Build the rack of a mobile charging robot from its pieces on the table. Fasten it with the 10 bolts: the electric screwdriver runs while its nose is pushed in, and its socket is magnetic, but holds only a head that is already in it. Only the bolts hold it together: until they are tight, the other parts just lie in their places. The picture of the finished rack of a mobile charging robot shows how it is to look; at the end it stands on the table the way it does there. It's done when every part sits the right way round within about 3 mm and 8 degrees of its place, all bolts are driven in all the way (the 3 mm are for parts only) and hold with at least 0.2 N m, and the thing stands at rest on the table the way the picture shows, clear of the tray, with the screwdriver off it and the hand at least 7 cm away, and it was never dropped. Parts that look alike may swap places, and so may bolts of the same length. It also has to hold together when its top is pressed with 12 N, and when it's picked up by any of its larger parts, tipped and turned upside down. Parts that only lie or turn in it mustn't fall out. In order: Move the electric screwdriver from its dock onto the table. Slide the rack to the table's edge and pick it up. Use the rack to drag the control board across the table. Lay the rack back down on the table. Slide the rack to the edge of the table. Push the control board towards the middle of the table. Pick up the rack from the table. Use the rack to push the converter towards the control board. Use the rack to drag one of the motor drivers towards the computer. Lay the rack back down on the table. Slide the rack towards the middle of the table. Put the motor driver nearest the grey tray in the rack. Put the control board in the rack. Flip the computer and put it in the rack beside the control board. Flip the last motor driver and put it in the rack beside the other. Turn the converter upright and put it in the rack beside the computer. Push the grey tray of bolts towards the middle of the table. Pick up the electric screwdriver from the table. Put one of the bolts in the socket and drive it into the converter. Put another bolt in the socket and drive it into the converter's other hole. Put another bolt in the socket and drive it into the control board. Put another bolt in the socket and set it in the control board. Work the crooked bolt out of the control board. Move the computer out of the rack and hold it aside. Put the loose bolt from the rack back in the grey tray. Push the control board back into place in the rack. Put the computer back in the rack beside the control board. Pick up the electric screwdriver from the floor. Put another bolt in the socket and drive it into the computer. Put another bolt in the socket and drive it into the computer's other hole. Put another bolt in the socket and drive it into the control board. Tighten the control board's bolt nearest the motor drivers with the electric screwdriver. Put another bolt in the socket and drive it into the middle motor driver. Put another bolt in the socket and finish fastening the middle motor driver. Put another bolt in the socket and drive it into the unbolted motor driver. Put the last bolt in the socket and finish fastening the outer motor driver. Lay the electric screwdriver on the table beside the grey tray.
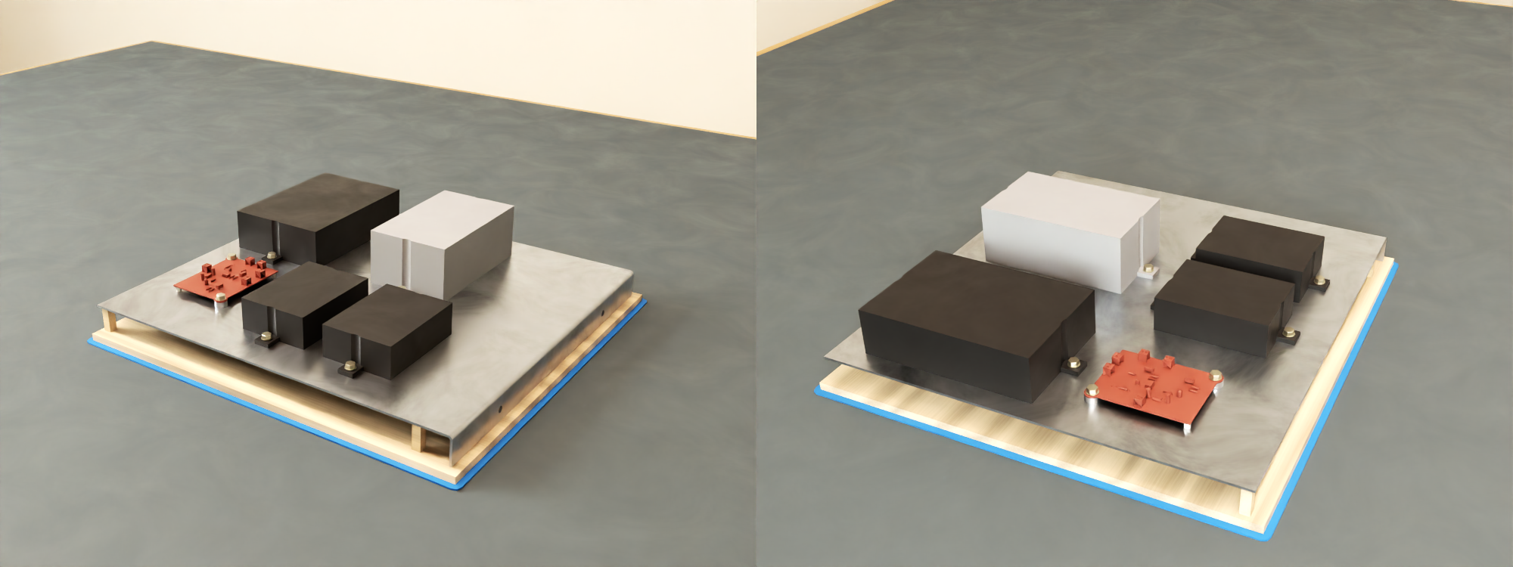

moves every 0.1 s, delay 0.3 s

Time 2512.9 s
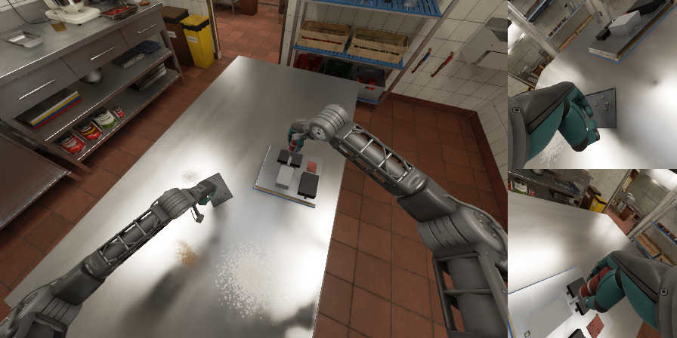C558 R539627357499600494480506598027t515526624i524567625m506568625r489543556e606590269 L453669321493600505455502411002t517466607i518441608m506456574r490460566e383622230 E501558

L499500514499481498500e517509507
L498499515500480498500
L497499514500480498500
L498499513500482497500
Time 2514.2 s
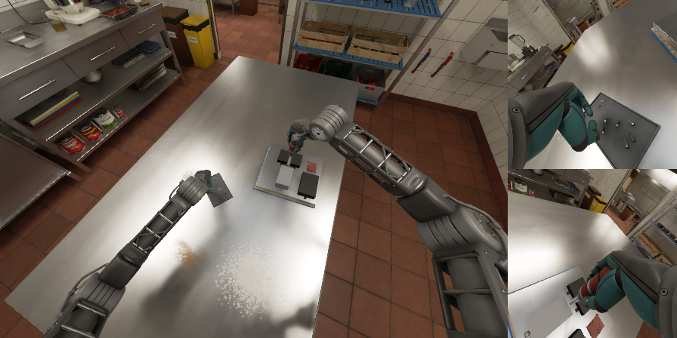C558 R539628357499600494480506598027t515526624i524567625m506568625r489543556e606590269 L452670333500600501515501401002t517466607i518441608m506456574r490460566e400632236 E501558

hold
hold
hold
hold
hold
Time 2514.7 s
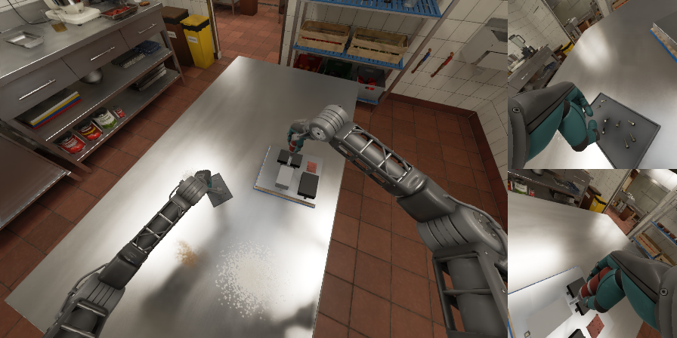C558 R539628357499600494480506598027t515526624i524567625m506569625r489543556e606590269 L452669333500600502515502401002t517466607i518441608m506456574r490460566e400632236 E501558

hold
Rt504531489
hold
hold
hold
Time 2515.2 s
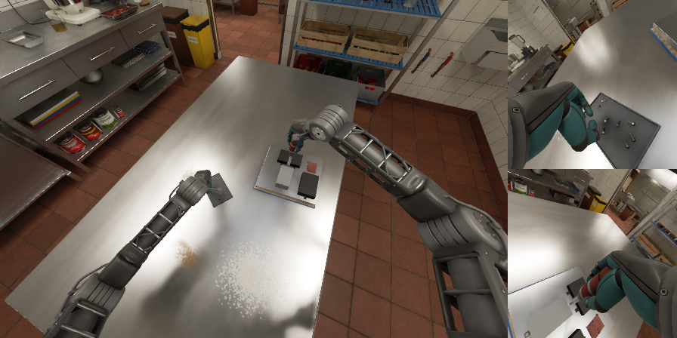C558 R539628357499600494480506598027t514526624i524567625m506569626r489543556e606590269 L451670333500600502515502401002t517466607i518441608m506456574r490460566e400632236 E501558

hold
hold
Rt504531488
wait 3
Rt503531488
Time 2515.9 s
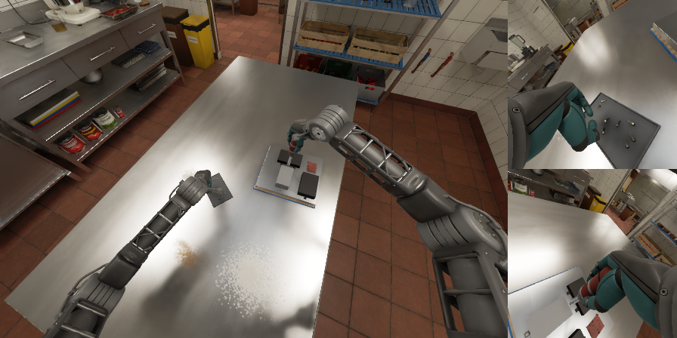C558 R539628357499600494480506598027t515526624i524567625m506569626r489543556e606590269 L451670333500600502515502401002t517466607i518441608m506456574r490460566e400632236 E501558

hold
hold
hold
hold
hold
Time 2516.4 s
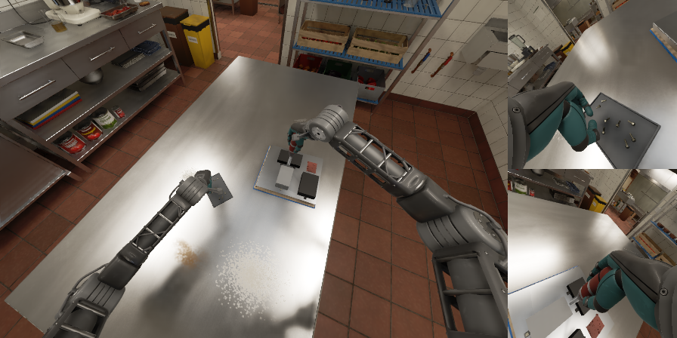C558 R539628357499600494480506598027t515526624i524567625m506568626r489543556e606590269 L452670333500600502515502401002t517466607i518441608m506456574r490460566e400632236 E501558

hold
hold
hold
hold
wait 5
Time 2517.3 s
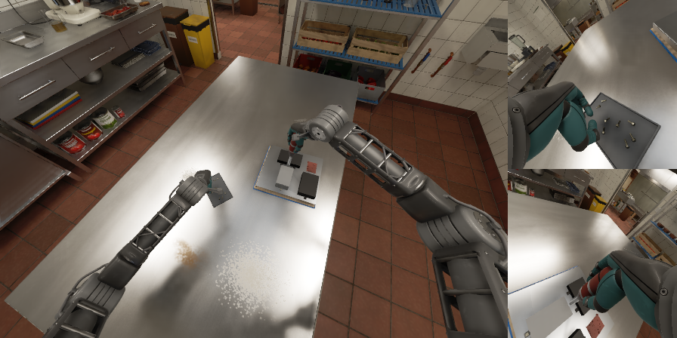C558 R539628357499600494480506598027t515526624i524567625m506568626r489543556e606590269 L452670333500600502515502401002t517466607i518441608m506456574r490460566e400632236 E501558

hold
hold
hold
hold
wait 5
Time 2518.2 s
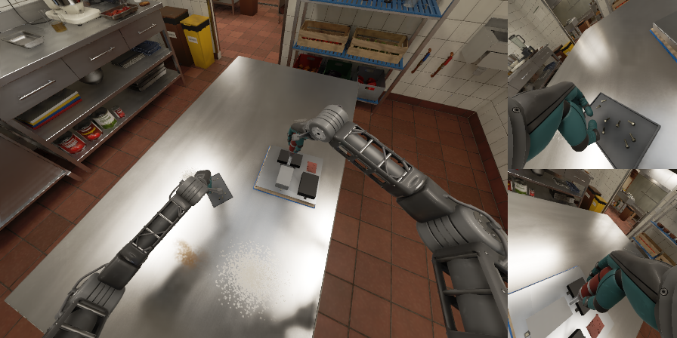C558 R539628357499600494480506598027t515526624i524567625m506568626r489543556e606590269 L452670333500600502515502401002t517466607i518441608m506456574r490460566e400632236 E501558

hold
hold
hold
hold
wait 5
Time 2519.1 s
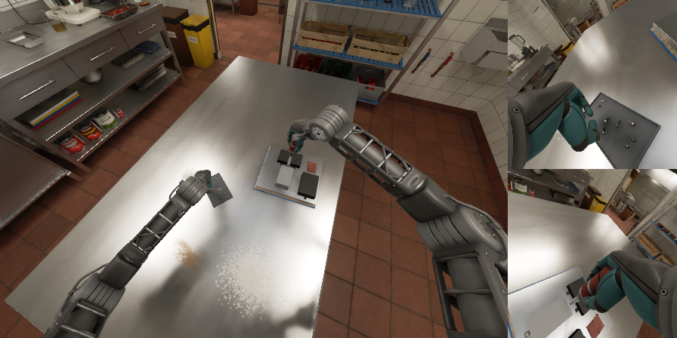C558 R539628357499600494480506598027t515526624i524567625m506568626r489543556e606590269 L452670333500600502515502401002t517466607i518441608m506456574r490460566e400632236 E501558

hold
hold
hold
hold
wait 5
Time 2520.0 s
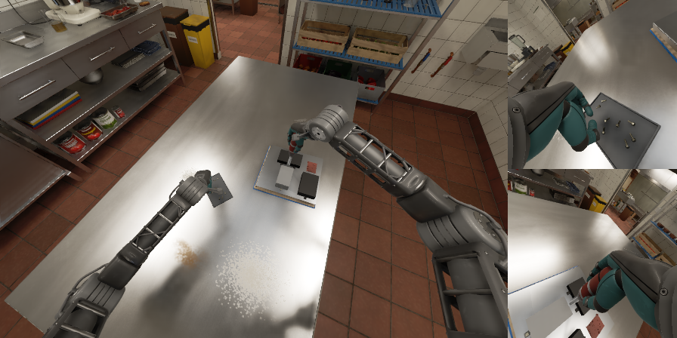C558 R539628357499600494480506598027t515526624i524567625m506568626r489543556e606590269 L452670333500600502515502401002t517466607i518441608m506456574r490460566e400632236 E501558

hold
hold
hold
hold
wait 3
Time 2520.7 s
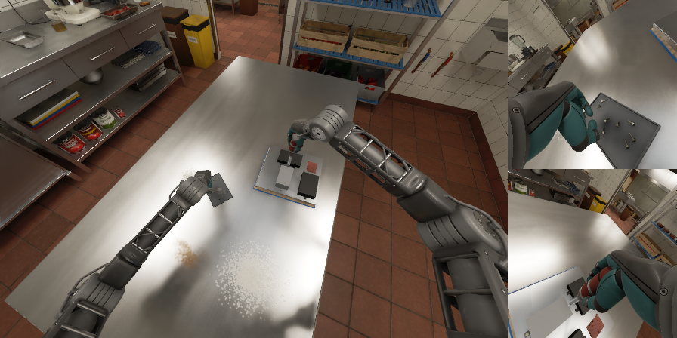C558 R539628357499600494480506598027t515526624i524567625m506568626r489543556e606590269 L452670333500600502515502401002t517466607i518441608m506456574r490460566e400632236 E501558

hold
hold
hold
hold
Ri498484495
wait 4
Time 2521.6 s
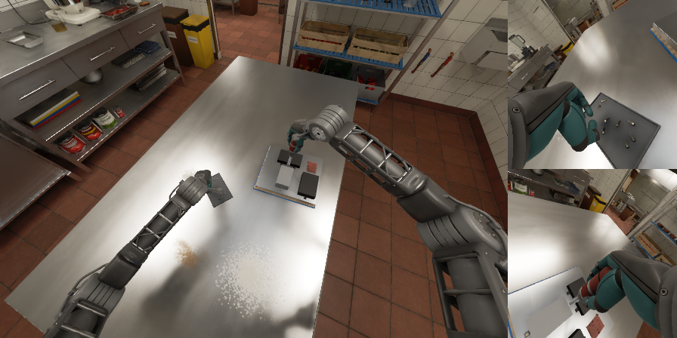C558 R539628357499600494480506598027t515526624i524567625m506569626r489543556e606590269 L452670333500600502515502401002t517466607i518441608m506456574r490460566e400632236 E501558

hold
hold
hold
hold
hold
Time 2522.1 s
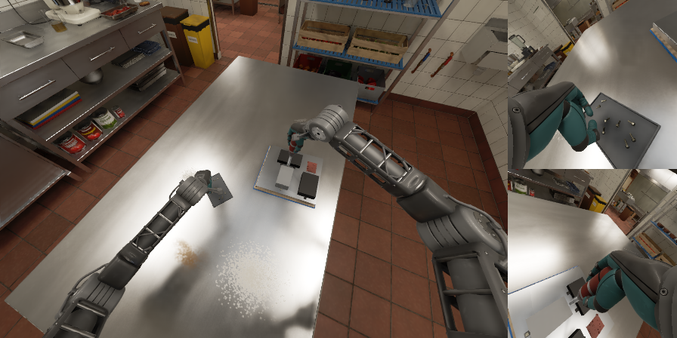C558 R539628357499600494480506598027t515526624i525567625m507569626r489543556e606590269 L452670333500600502515502401002t517466607i518441608m506456574r490460566e400632236 E501558

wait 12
Rt504531488
hold
hold
hold
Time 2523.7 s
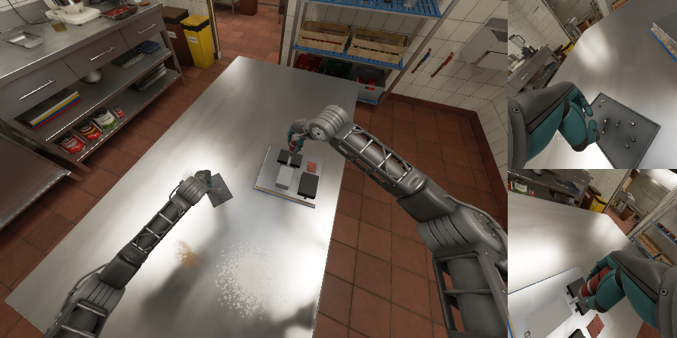C558 R539628357499600494480506598027t515526624i525567625m507569626r489543556e606590269 L452670333500600502515502401002t517466607i518441608m506456574r490460566e400632236 E501558

hold
hold
hold
hold
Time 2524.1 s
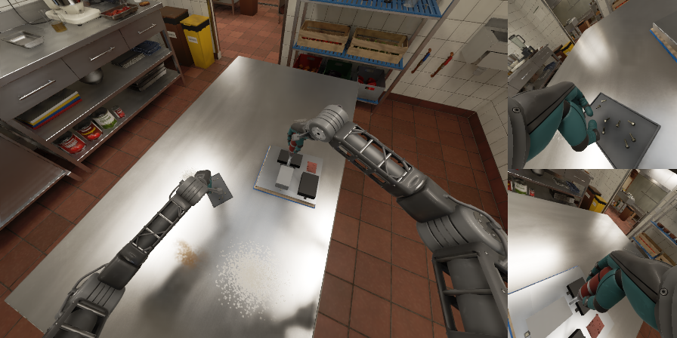C558 R539628357499600494480506598027t516526624i525567625m507568626r489543556e606590269 L452670333500600502515502401002t517466607i518441608m506456574r490460566e400632236 E501558

hold
hold
hold
hold
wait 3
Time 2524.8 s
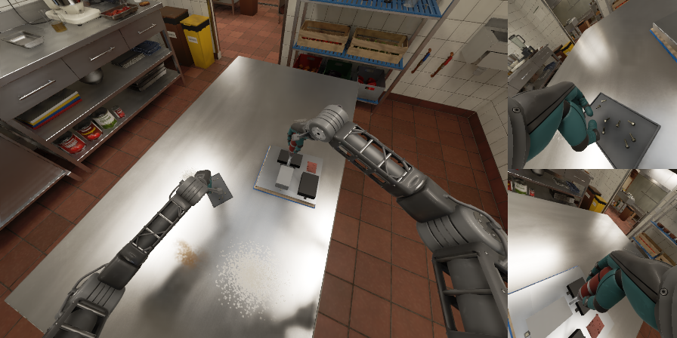C558 R539628357499600494480506598027t516526624i525567625m507568626r489543556e606590269 L452670333500600502515502401002t517466607i518441608m506456574r490460566e400632236 E501558

hold
hold
hold
hold
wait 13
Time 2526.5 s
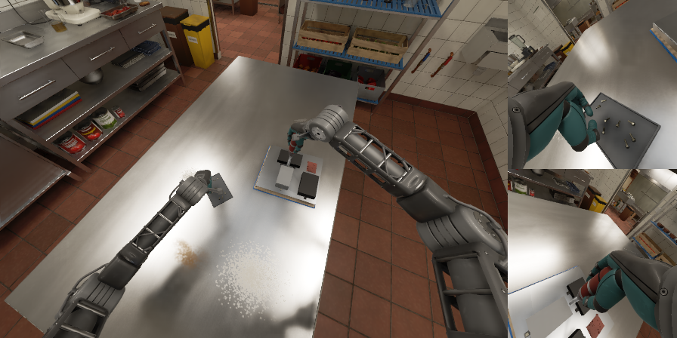C558 R539628357499600494480506598027t516526624i525567625m507568626r489543556e606590269 L452670333500600502515502401002t517466607i518441608m506456574r490460566e400632236 E501558

R500502501
R500507502501500499500
R500511502
R500512501
R500512500
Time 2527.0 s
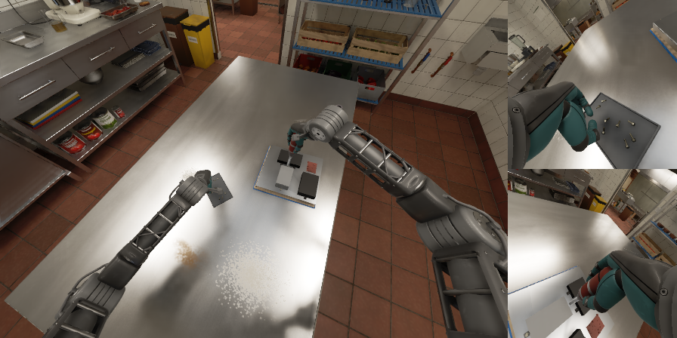C558 R539628357499600494480506598027t516526624i525567625m507568626r489543556e606590269 L452669333500600502515502401002t517466607i518441608m506456574r490460566e400632236 E501558

R500512499
R500509499
R500504500
Rm499486495
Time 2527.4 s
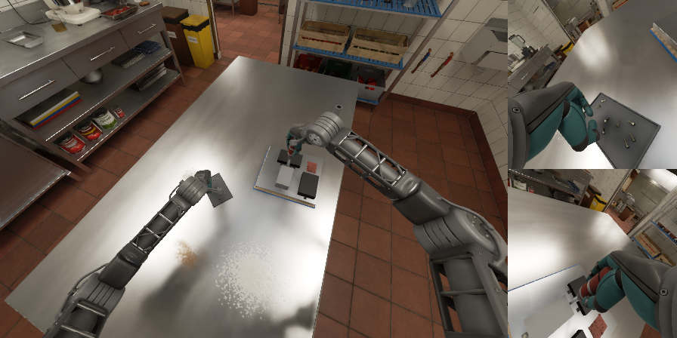C558 R539634357500600495480505598027t516526624i525567625m507568626r489543556e605592268 L452669333500600502515502401002t517466607i518441608m506456574r490460566e400632236 E501558

Rt503531488
hold
hold
hold
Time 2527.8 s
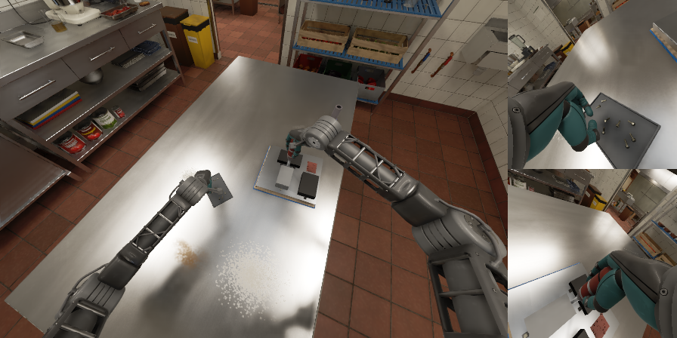C558 R539636357500600495480505598027t516526624i525567625m506568626r489543556e605593268 L452669333500600502515502401002t517466607i518441608m506456574r490460566e400632236 E501558

hold
R500499501
R500501501
hold
R500502500
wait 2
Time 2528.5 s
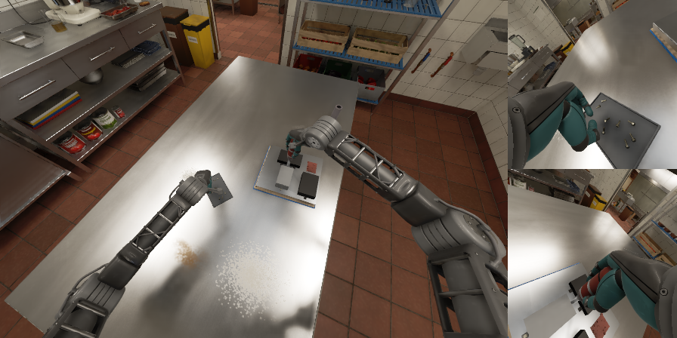C558 R539636357500600495480505598027t516526624i525567625m506568626r489543556e605594268 L452670333500600502515502401002t517466607i518441608m506456574r490460566e400632236 E501558

hold
hold
R500501500
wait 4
R500499500
R500498500
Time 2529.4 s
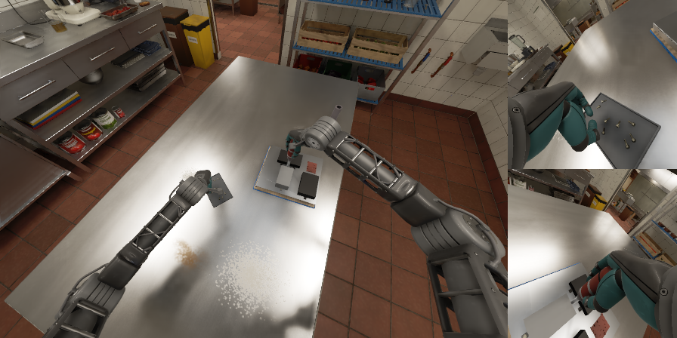C558 R539636357500600495480505598027t516526624i525567625m506568625r489543556e605594268 L452670334500600502515502401002t517466607i518441608m506456574r490460566e400632236 E501558

R500497501
hold
R501498501
R501498500t502531488
